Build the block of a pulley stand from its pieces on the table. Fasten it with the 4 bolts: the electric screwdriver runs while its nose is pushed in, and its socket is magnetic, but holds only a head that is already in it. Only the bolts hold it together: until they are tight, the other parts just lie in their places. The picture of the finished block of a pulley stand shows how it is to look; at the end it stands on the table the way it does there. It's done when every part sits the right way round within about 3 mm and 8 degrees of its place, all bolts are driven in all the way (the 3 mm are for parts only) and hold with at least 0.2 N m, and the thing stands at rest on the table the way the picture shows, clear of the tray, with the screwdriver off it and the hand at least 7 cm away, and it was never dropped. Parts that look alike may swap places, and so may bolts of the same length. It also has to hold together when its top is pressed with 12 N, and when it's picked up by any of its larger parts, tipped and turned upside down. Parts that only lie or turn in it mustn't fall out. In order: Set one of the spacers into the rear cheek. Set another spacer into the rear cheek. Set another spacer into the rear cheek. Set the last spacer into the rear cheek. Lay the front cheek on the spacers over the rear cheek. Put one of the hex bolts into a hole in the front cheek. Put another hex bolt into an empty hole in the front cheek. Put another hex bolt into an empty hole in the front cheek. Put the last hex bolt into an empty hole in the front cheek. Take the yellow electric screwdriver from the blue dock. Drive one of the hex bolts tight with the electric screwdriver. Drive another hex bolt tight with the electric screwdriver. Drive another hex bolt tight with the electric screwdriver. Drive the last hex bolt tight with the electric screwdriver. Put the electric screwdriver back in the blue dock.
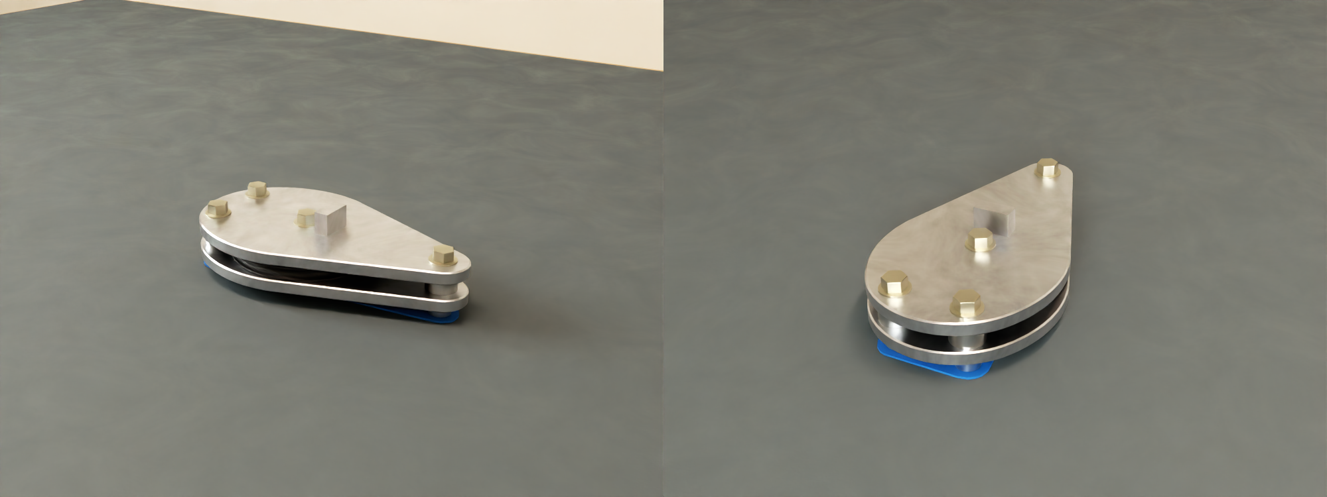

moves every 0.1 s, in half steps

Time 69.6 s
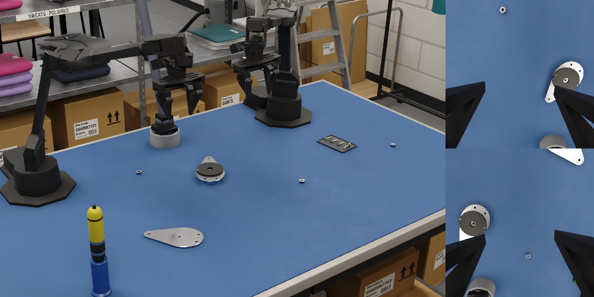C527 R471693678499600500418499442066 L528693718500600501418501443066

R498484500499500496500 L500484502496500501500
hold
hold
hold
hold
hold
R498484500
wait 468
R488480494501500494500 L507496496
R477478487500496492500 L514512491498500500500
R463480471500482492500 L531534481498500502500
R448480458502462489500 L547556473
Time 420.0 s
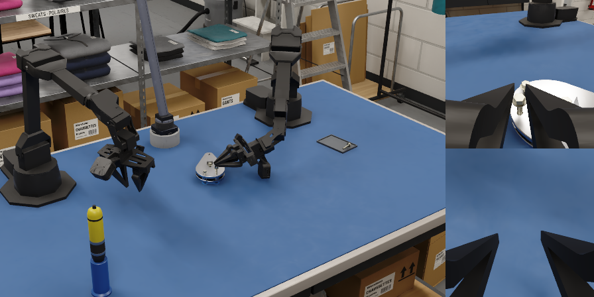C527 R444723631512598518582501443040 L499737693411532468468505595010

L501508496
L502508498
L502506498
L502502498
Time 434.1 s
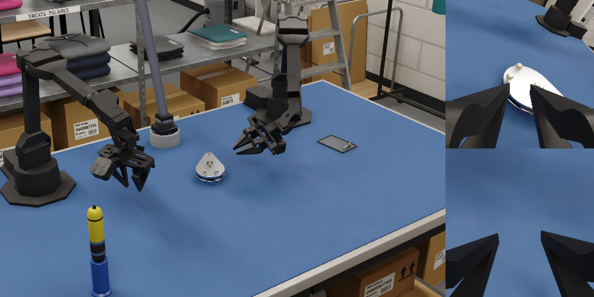C527 R444723631512598518582501443040 L516730703416543466449463578019

L606470554561454507500
L602472551561452505507
L599474550561450505500
L595474549559448505500
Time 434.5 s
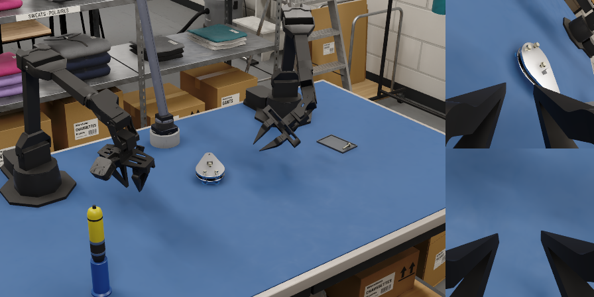C527 R444723631512598518582501443040 L531730711424554464435436542026

L592478547557446506500
L592480547557446506500
L592482545555444506500
L592484547555442506500
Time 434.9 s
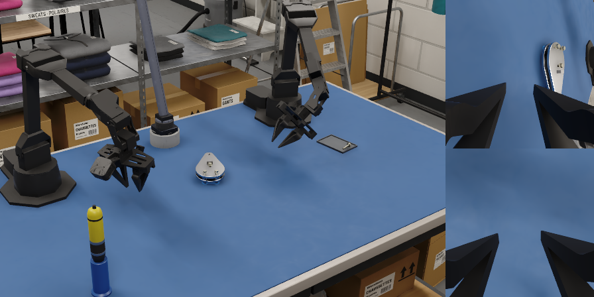C527 R444723631512598518582501443040 L545731718433564463433426496026

L590482547553440507500
L589482550551438507500
L587482550548438506500
L587484552548436506500
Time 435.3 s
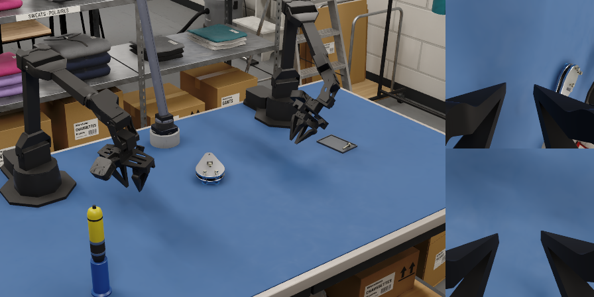C527 R444723631512598518582501443040 L559732726442573464446432450026

L588484554546434504500
L588484554544432505500
L588484554542432503500
L588482554542430503500
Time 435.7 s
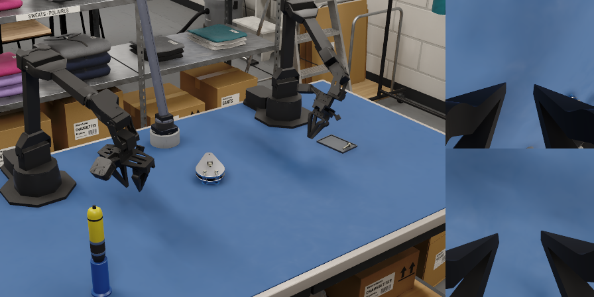C527 R444723631512598518582501443040 L572733734452581466474450418026

L590482554539428501500
L592482553537428502500
L594484555535426500500
L597490556535426500500
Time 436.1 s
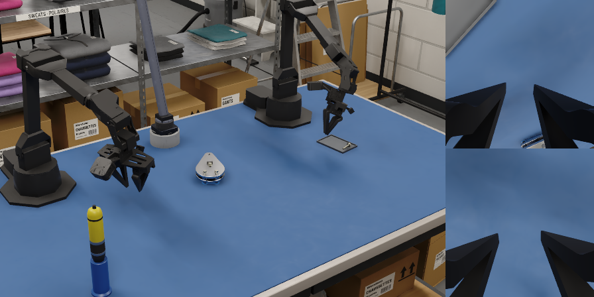C527 R444723631512598518582501443040 L584734742462587469507469405026

L601496557535424500500
L603506559535424500500
L601524557534424498500
L592542555533428499500
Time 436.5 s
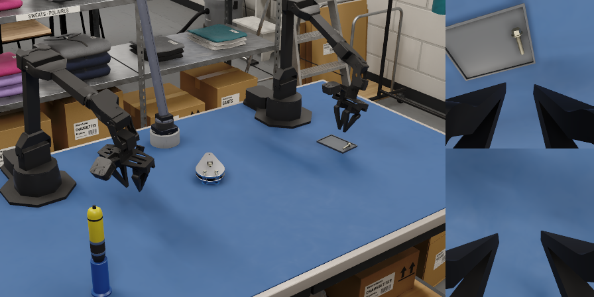C527 R444723631512598518582501443040 L600737753473593475552492415026

L573556541526438498500
L551558528518452498500
L528550516512470499500
L514540509
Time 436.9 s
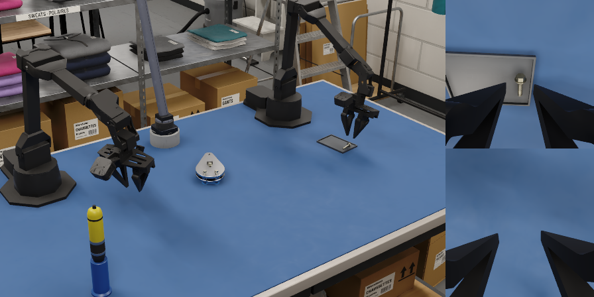C527 R444723631512598518582501443040 L608745757479596479571500430026

hold
L502514502
L502506502
hold
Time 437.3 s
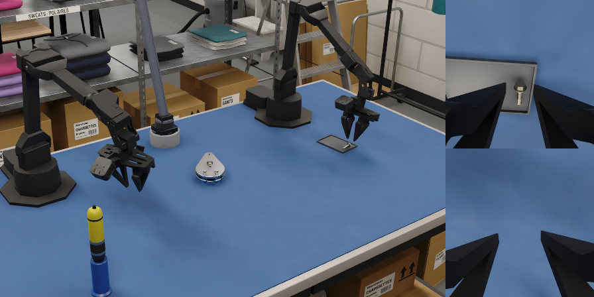C527 R444723631512598518582501443040 L609748757479596480572501431026

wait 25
L502500500
hold
hold
hold
hold
hold
hold
hold
hold
hold
hold
hold
hold
hold
hold
hold
hold
L502502500500500498493
L502508498
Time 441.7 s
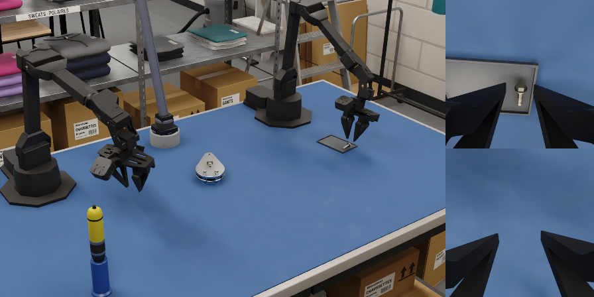C527 R444723631512598518582501443040 L608748758479596480572501431026

L502514498
L500518498
L500516498
L500516498
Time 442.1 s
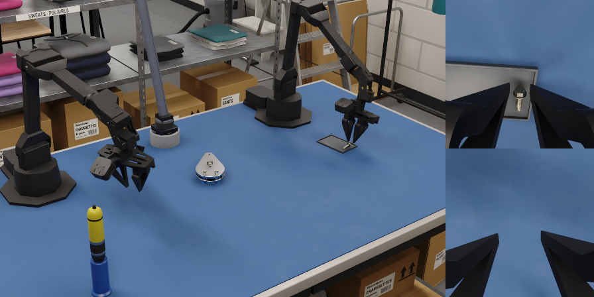C527 R444723631512598518582501443040 L609750758480596480572501431019

L499516496
L499514496500498500500
hold
L500506498
